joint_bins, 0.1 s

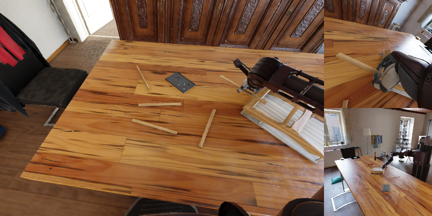R joints 68 71 -73 108 45 -81 106, 514 -366 132, 21 16 -97, 49 -87 -4, 4, tips 14 26 90, 15 48 92, 6 38 53, -8 36 47, -18 35 43. Torso joints 605. Base. Head -4 53. Camera 124 -8 558, 60 -4 -80, -7 -100 0

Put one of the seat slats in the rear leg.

137 126 110 122 129 130 143 0 128 128 128 128 128 128 128 128 128 128 128 128 128 128 128 136 128 128 128 128 128
